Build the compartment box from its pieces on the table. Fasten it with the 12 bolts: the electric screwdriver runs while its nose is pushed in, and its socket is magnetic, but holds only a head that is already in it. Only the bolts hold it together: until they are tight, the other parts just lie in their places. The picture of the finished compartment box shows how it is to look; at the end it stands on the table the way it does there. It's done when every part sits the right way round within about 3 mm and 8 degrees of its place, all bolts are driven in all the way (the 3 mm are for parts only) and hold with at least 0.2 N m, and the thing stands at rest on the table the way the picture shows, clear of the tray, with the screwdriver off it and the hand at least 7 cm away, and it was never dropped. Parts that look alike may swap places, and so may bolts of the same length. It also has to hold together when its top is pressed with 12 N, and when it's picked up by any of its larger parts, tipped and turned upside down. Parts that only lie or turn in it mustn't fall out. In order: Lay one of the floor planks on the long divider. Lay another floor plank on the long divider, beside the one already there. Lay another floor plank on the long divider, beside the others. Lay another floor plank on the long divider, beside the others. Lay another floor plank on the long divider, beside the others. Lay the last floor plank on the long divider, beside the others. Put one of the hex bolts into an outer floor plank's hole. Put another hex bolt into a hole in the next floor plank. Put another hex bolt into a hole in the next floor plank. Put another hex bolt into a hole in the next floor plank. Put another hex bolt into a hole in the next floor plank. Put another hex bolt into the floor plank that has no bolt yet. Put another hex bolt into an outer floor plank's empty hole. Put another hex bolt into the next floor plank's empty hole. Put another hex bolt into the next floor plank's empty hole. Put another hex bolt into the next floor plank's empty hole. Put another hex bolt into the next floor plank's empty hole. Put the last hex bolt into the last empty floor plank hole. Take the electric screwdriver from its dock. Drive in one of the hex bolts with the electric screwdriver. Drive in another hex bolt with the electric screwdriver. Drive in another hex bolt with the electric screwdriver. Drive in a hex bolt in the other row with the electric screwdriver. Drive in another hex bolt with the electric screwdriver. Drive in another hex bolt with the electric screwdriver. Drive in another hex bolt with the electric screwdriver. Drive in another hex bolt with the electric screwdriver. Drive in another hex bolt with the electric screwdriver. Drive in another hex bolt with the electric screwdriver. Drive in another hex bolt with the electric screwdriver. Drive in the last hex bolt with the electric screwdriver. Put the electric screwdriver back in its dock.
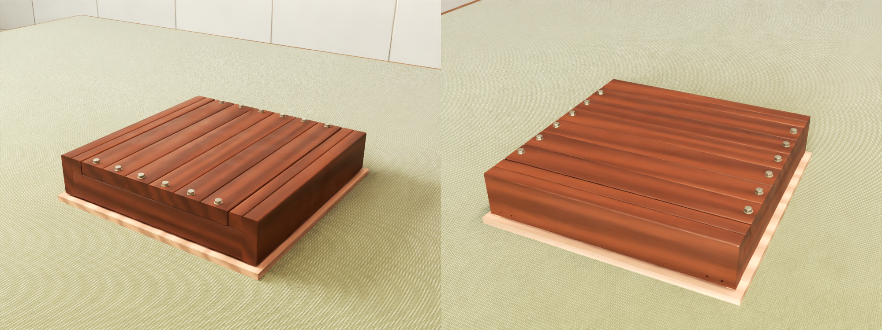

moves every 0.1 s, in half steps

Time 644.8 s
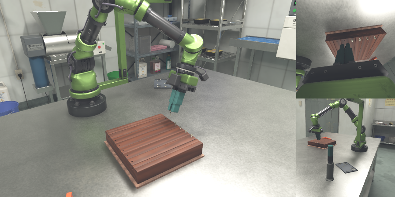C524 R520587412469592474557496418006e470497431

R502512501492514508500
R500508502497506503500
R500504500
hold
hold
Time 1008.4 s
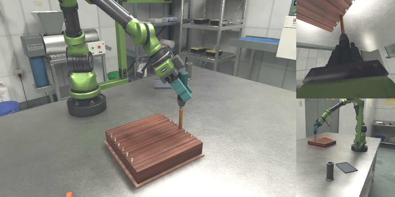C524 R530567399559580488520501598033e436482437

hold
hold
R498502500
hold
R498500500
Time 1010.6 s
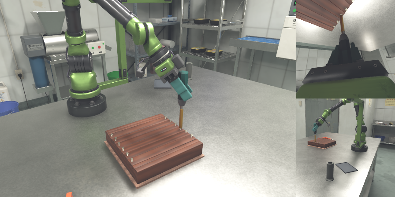C524 R530566399559580488520500598033e438482439

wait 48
R500496500
R500492500
R503486495
R506484490
R510488483
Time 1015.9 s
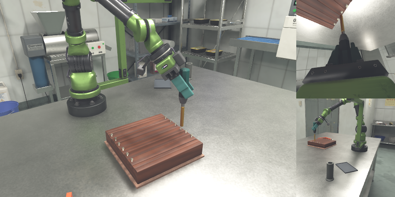C524 R531564397559580488520500598033e438481440

R515496478
R515500478
R510502483
R504504491
R501504498
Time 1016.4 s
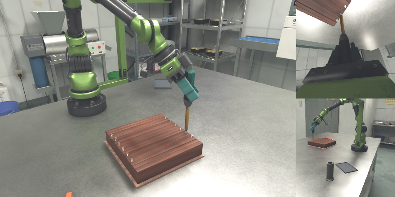C524 R534564393559580488520500598033e440483436

R500502500
R500500500
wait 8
R500500500
R500504500
R500508500
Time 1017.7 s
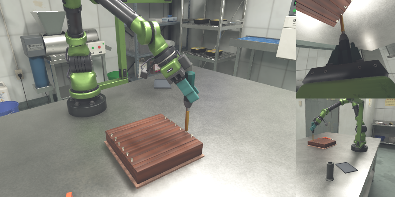C524 R534565393559580488520500598033e440484435

R500508500
R498508500
hold
hold
hold
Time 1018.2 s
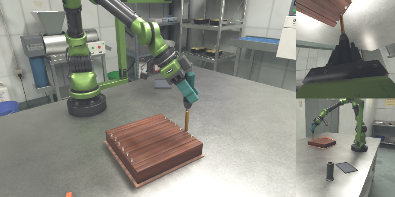C524 R534566393559580488520500598033e440484435

hold
hold
hold
hold
R500506500
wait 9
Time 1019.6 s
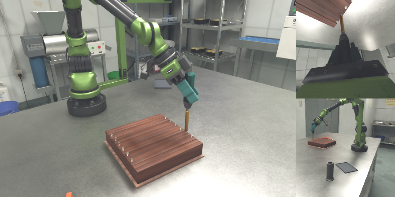C524 R534566393559580488520500598033e440484435

R500508500
hold
hold
R500506502
hold
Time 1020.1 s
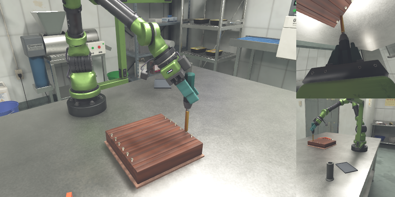C524 R534566393559580487520501598033e441484435

hold
hold
hold
hold
R500506500
R500508500
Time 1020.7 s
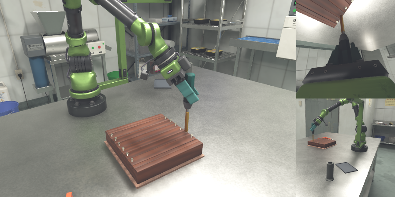C524 R534566393559580488520501598033e441484435

R500508500
R500508500
R500510500
hold
hold
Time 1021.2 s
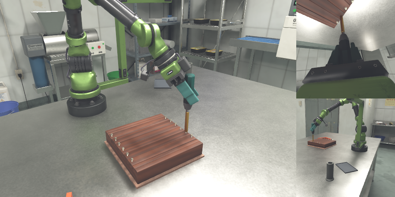C524 R534567393559580488520500598033e441484434

hold
R500510502
hold
hold
hold
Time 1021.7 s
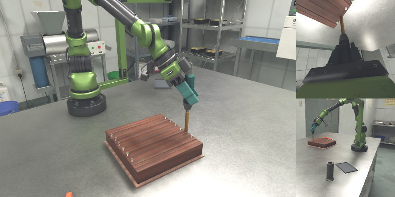C524 R534567393559580487520501598033e441484434

hold
hold
Re506500501
hold
hold
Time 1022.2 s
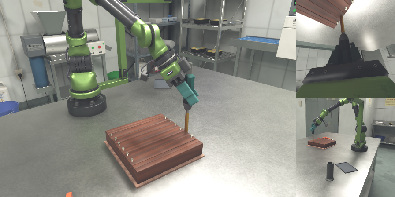C524 R534567393559580487520501598033e441484435

R500508500
R500510500
hold
hold
hold
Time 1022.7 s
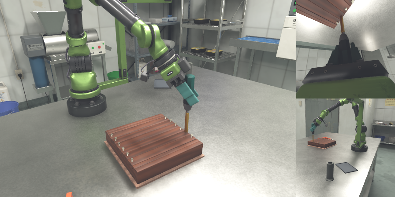C524 R534567393559580488520500598033e441484435

hold
hold
R500510500
hold
hold
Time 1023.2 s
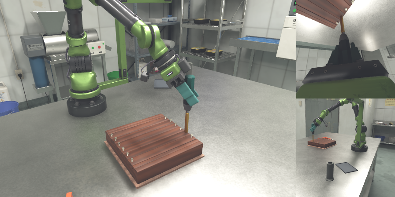C524 R534568393559580488520500598032e441484435

hold
hold
R500510502
hold
hold
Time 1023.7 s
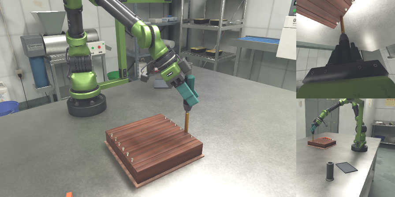C524 R534568393559580487520501598032e442484435

R500508500
hold
hold
R500510500
hold
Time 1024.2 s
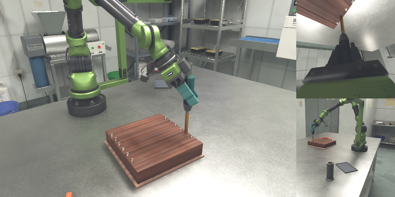C524 R534568393559580488520500598032e442484434

hold
hold
hold
hold
hold
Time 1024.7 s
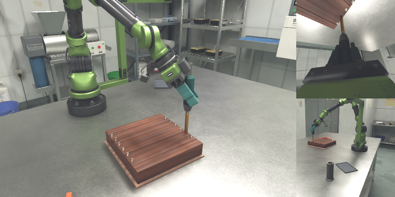C524 R534568393559580488520500598032e442484434

hold
hold
R500510502
hold
hold
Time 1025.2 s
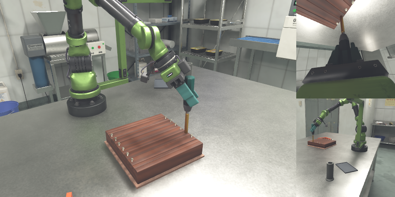C524 R534568393559580487520501598032e442484434

R500508500
hold
hold
R500510502
hold
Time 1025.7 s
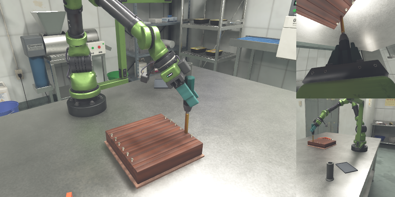C524 R534569393559580488520501598032e442484434

hold
hold
hold
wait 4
R500504502
R500498500
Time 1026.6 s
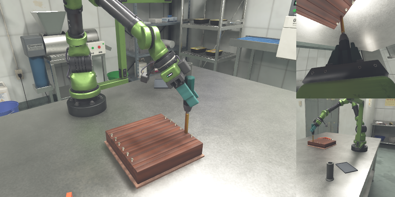C524 R534568393559580487520501598032e442484434

R500496500
R500494500
R500490502
R500488502
hold
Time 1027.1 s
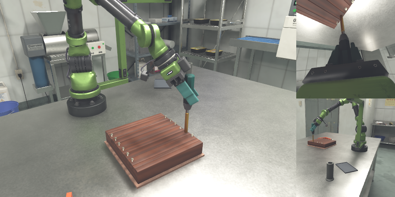C524 R534567393559580488520500598032e441484435

R500496500
hold
hold
hold
hold
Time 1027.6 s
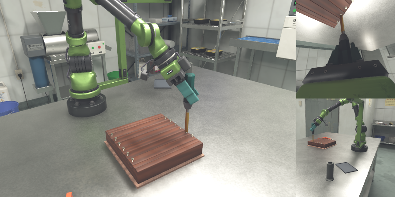C524 R534566393559580488520500598032e441484435

R500498500
hold
hold
R500496500
hold
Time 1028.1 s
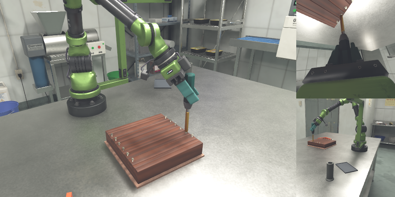C524 R534566393559580488520500598032e441484435

R500496500
R500496500
hold
hold
hold
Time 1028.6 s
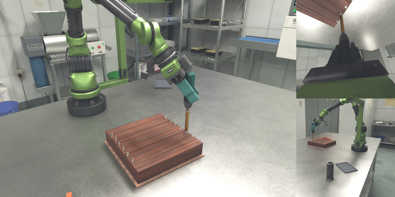C524 R534566393559580488520500598032e441483436

hold
hold
Re506498509
hold
R500498500
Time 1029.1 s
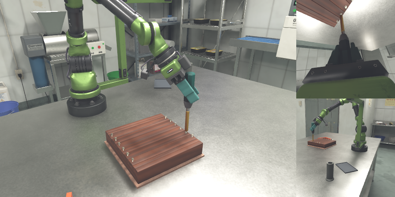C524 R534566393559580488520500598032e442483437

hold
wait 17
R500496500
R500492500
R503488493
R507488488
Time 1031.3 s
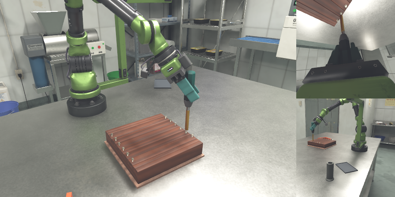C524 R534564392559580488520500598032e442483437

R510492481
R515496476
R513500478
R509504484
R504504491
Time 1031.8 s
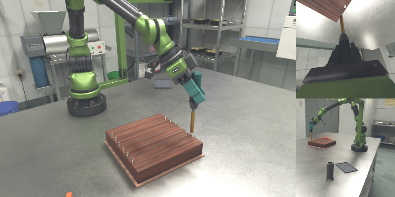C524 R538564388559580488520500598032e444485433

R501504496
hold
R500500500
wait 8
R500500500
R500502500
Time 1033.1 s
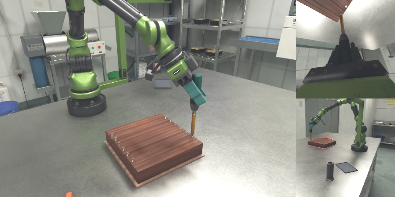C524 R538565387559580488520500598032e445486432

R500506500
R500506500
R500506500
R498506500
hold
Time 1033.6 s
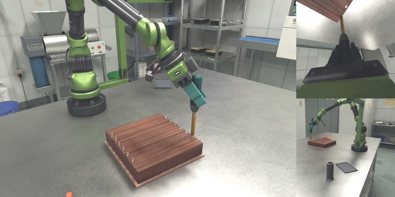C524 R538565387559580488520500598032e445486432

R498506500
hold
hold
hold
R500508500
hold
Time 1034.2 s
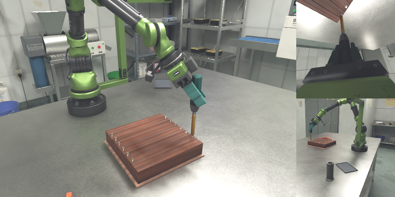C524 R538566387559580488520500598032e445486432

hold
hold
R500504502
hold
hold
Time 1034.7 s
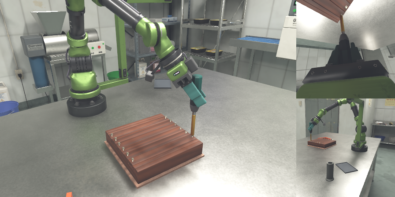C524 R538566387559580487520501598032e445486432

hold
hold
R500508502
hold
hold
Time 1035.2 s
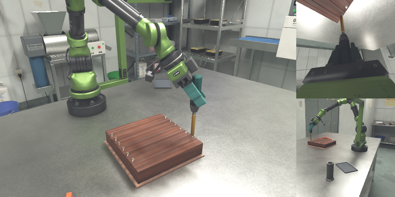C524 R538566387559580487520501598032e445486432

R499508502
hold
R500508502
hold
hold
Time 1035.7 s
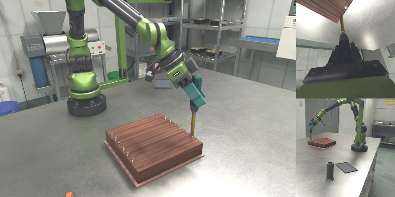C524 R538566387559580488520500598032e445486432

hold
hold
hold
R500506500
R500508498
